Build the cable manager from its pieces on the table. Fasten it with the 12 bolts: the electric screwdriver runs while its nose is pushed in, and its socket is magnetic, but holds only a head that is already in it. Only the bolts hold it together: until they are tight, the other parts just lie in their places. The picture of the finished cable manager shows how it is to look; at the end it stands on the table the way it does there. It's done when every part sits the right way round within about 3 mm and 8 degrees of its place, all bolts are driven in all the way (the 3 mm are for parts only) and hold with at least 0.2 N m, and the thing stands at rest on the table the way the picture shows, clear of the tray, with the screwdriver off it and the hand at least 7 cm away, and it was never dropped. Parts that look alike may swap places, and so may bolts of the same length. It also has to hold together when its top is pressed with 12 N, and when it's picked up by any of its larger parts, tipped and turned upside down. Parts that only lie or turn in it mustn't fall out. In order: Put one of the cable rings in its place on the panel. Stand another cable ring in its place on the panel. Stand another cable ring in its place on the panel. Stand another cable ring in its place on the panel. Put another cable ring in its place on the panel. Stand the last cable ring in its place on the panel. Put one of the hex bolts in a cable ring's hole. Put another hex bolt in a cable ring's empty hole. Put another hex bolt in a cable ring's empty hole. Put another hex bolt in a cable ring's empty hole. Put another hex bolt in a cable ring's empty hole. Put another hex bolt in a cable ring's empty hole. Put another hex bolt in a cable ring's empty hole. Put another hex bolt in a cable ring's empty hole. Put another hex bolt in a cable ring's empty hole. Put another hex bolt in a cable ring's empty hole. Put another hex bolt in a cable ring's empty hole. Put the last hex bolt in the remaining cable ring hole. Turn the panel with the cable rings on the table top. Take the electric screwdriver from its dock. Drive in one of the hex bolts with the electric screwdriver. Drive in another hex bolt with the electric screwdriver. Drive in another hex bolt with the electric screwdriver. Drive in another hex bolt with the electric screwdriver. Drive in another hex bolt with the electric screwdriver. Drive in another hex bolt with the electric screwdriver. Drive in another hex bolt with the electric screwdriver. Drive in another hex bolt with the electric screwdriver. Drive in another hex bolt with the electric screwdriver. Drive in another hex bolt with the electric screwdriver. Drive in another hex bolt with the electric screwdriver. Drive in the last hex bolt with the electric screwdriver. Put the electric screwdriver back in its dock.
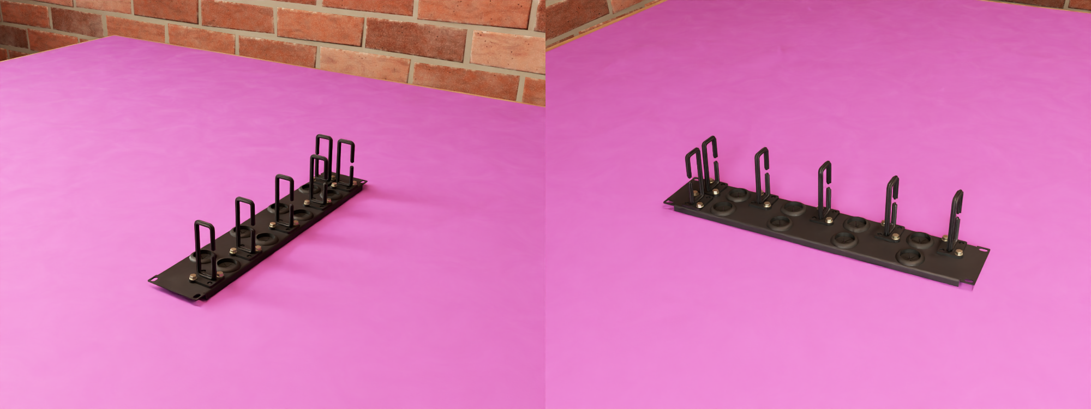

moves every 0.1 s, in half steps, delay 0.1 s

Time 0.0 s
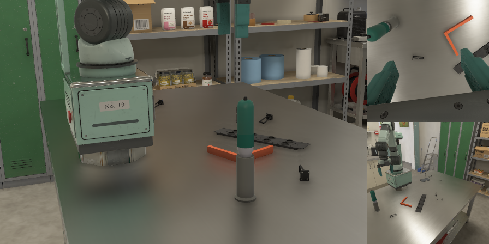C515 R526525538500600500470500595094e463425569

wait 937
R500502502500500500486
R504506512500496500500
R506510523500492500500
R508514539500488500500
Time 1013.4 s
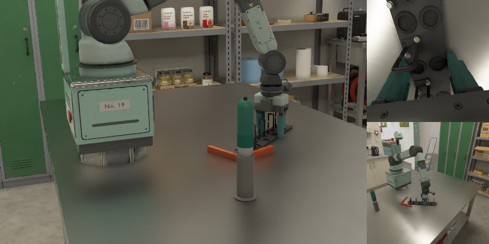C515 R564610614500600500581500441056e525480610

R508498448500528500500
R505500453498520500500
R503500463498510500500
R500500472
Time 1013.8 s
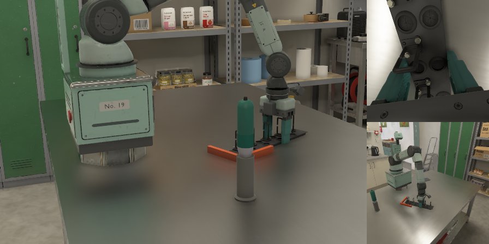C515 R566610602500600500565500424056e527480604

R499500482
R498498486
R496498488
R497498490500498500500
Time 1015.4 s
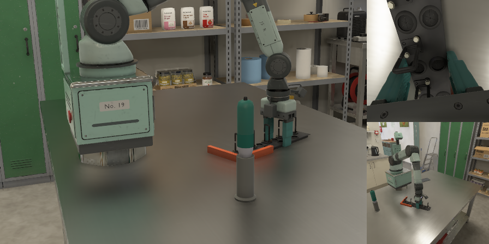C515 R565610596501600500564500423056e528478599

R495502495498496502516
hold
hold
hold
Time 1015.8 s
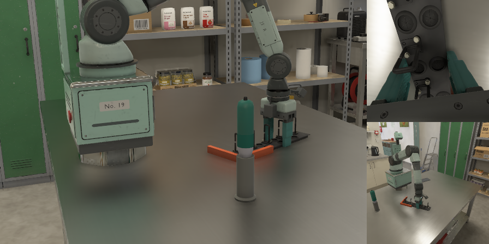C515 R565610596501600500564500424056e528479599

hold
hold
hold
hold
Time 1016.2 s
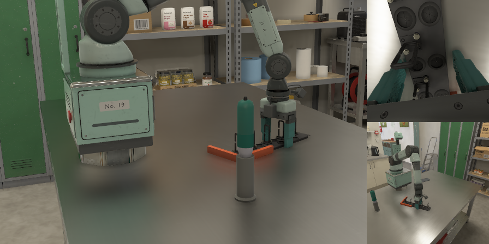C515 R565610595500600500565500424072e528479599

hold
hold
hold
hold
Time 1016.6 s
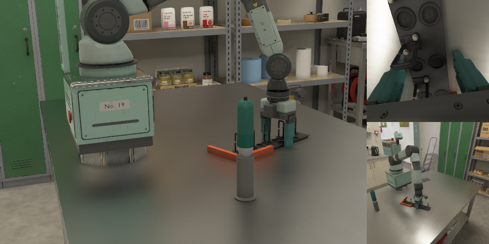C515 R565610595500600500566500424072e528479599

hold
hold
hold
hold
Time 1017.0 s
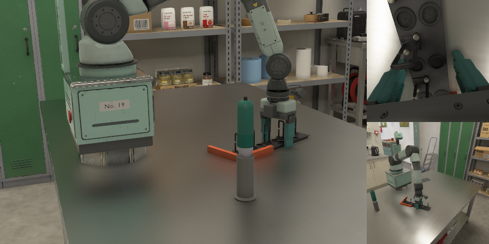C515 R565610595500600500566500424072e528479599

hold
hold
hold
hold
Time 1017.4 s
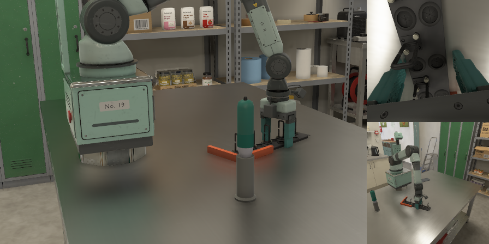C515 R565610595500600500566500424072e528479599

hold
hold
hold
hold
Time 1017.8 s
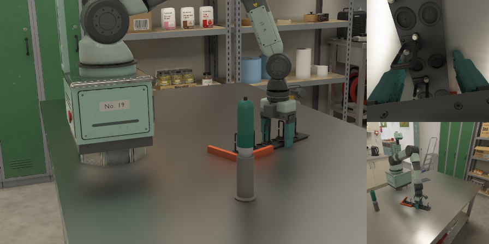C515 R565610595500600500566500424072e528479599

hold
hold
hold
hold
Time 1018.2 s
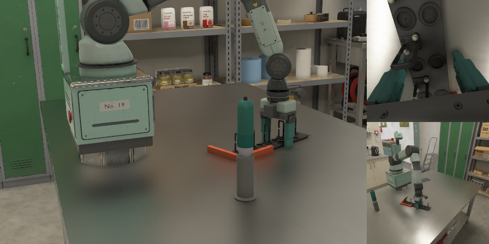C515 R565610595500600500566500424072e528479599

hold
hold
hold
hold
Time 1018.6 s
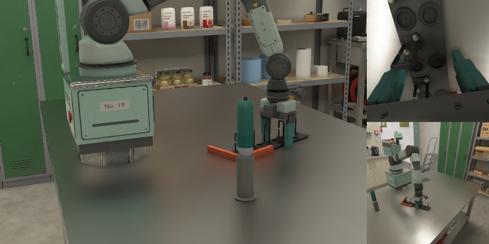C515 R565610595500600500566500424072e528479599

hold
hold
hold
hold
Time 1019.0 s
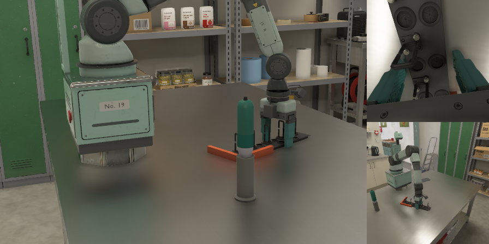C515 R565610595500600500566500424072e528479599

hold
hold
hold
hold
